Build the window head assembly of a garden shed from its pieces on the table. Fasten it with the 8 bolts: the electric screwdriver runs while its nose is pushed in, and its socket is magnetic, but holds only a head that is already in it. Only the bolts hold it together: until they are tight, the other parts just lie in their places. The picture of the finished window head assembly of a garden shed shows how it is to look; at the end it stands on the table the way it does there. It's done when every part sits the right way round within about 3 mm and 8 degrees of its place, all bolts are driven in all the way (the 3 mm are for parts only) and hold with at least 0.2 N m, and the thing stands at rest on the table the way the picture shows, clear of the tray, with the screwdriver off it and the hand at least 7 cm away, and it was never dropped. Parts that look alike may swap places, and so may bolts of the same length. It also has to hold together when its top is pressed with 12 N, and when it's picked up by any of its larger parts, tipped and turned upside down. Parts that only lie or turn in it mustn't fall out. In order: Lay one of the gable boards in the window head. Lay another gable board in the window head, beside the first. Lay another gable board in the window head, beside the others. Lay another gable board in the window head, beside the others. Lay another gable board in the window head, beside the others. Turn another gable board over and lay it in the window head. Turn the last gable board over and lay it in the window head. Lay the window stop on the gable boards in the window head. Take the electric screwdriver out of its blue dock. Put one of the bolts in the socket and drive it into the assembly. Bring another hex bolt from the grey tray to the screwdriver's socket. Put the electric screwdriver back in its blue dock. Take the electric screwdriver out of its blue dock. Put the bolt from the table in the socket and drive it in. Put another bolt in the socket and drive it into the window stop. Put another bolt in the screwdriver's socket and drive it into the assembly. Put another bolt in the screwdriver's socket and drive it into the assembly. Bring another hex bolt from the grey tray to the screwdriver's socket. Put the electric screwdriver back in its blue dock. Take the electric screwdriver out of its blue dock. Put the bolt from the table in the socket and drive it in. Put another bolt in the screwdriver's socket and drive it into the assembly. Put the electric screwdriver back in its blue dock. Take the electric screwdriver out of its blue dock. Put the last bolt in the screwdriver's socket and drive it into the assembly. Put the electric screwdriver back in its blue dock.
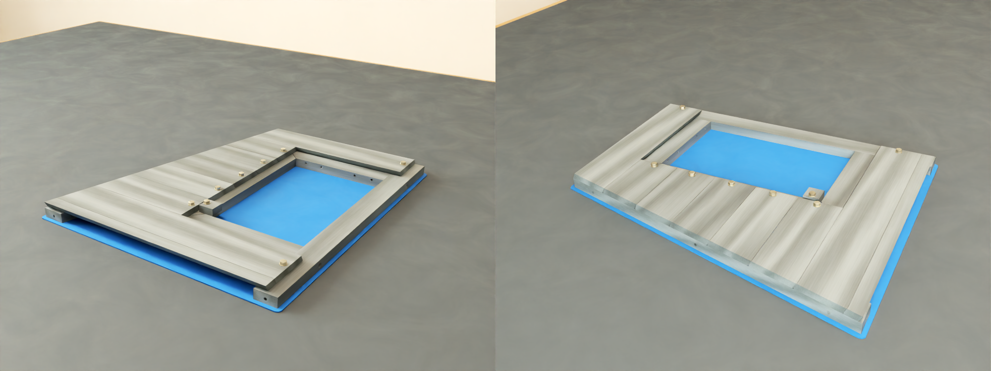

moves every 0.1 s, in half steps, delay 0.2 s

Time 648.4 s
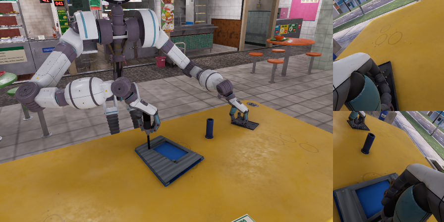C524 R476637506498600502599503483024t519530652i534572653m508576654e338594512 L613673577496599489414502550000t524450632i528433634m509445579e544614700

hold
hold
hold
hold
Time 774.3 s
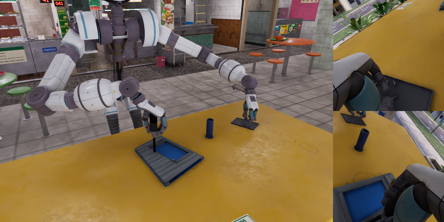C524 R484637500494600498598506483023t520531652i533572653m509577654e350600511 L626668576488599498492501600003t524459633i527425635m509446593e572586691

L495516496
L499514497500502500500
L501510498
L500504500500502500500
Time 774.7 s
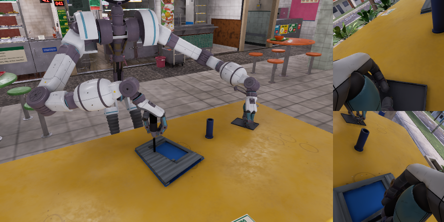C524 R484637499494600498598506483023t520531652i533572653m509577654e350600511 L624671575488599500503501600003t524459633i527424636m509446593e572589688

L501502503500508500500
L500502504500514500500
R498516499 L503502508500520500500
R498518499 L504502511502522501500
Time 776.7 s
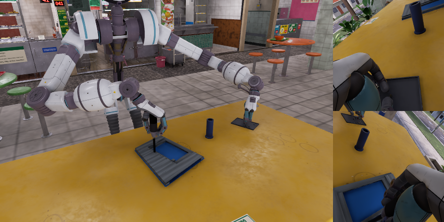C524 R484638500494600498598506483023t519530652i533571653m509577654e350600512 L624668578488599502525501597003t524459633i527424636m509446593e573588684

L501500498500498500500t500499500i500501500
L500500500500494500500t500497499i500503499m500500499
L500502500500486500500t501493497i501506497m500500496
L500502500500478500500t501491496i501508496
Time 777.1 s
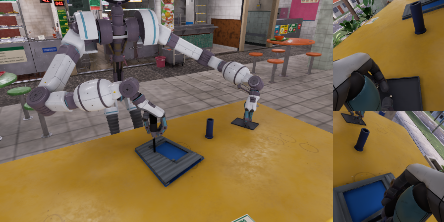C524 R484638499494600498598506483023t519530652i533571653m509577654e350600512 L624668578488599502522501598001t524457633i527426635m509446592e573588685

L499500502500472500500t501494498m500500496
L499498502500466500500t499504502i499497502m500500503
L499498502500462500500t499506503m500500503
L499498502500462500500i499495503
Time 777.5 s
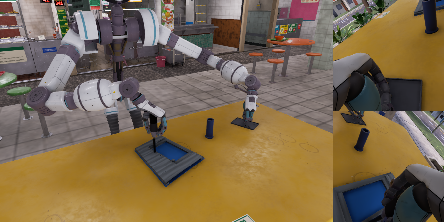C524 R484638499494600498598506483023t519530652i533571653m509577654e350600511 L624668578487599500503501600000t525452631i528432632m509446589e572585692

L498498504498464499500m500500502
L496502503498464499500
L498502504500462500500
L497500501500462500500
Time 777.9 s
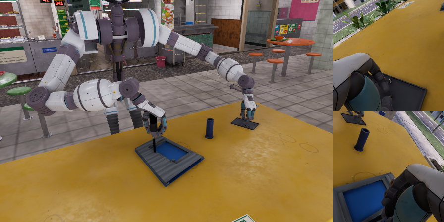C524 R484638500494600498598506483023t519530652i533571653m509577654e350600511 L623668579488599496475501597000t524457633i527427635m509446593e572578699

L497500501500464500500
L497500501500464500500
L497500501500464500500
Rt507532491 L497500501501464498500
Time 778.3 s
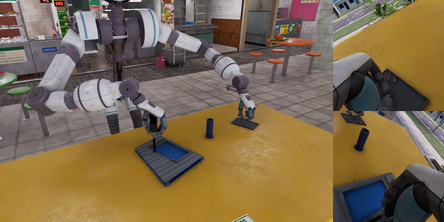C524 R484638499494600498598506483023t519530652i533571653m509577654e350600512 L623667580490599493449501586000t524457633i527427635m509446593e572574703

L497502501501462498500
L499500502500462500500
Rt507532490 L499500502500462500500
L499500502501462498500
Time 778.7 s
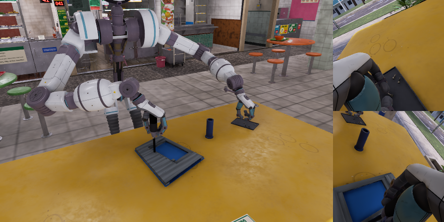C524 R484638499494600498598506483023t520530652i533571653m509577654e350600512 L623667580492599490427501568000t524457633i527427635m509446593e565584706

L497502501501462498500
L497502501503462499500
Ri498488495 L497502501503462499500
L496500498503464499500
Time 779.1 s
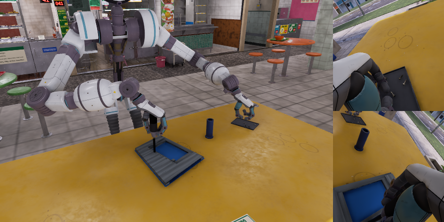C524 R484638499494600498598506483023t520530652i533571653m509577654e350600511 L622666581496599488411502545000t524457633i527427635m509446593e556598705

Rt505531490 L496502500502464501500
Ri497488496 L496502500502462501500
L495504502502462501500e480540468
L494502499503464499500
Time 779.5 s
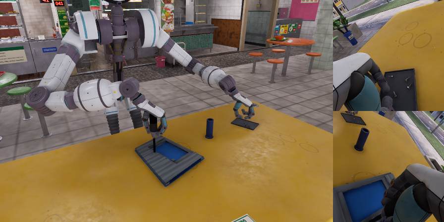C524 R484638499494600498598506483023t520531652i534571653m509577654e350600511 L622666581499599487402502518000t524457633i527427635m509446593e550609700

L496502500503464499500
L496502500502462501500
L494502499504462502500
L495502497504464502500
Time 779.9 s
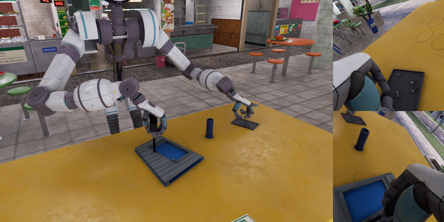C524 R484638499494600498598506483023t520530652i533571653m508577654e350600511 L621665582504599487401502486000t524457633i527427635m509446593e545617693

L496502498502464501500e491526454
L496502498502462501500
L496502498504462502500
L495504497504464502500
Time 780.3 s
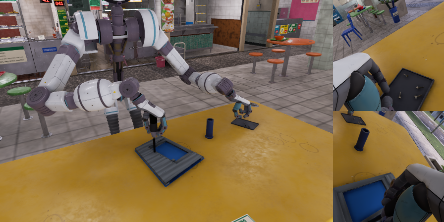C524 R484638499494600498598506483023t520530652i533571653m508577654e350600511 L621665583507599488407502463000t524457633i527427635m509446593e542623683

L495502497504466502500
L496502498502468501500
L496502498501474503500
L498504499503484504500e502504477
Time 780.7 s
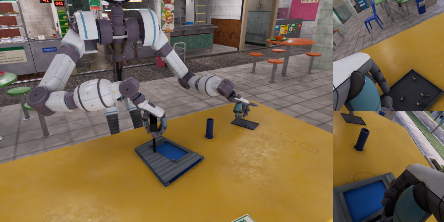C524 R484638499494600498598506483023t520530652i533571653m508577654e350600511 L620664583510599490420502440000t524457633i527427635m509446593e540628673

L499502497502492501500
hold
hold
L501502498502500501500
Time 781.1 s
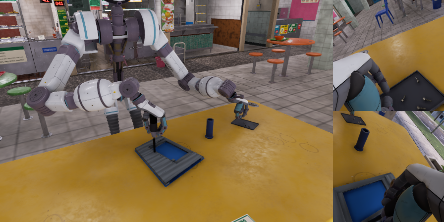C524 R484638499494600498598506483023t520530652i533571653m508577654e350600511 L620664583510599492425502433000t524457633i527427635m509446593e540629670

hold
hold
R497514501
R497512501t504531491 L500502500
R498508499501496498500
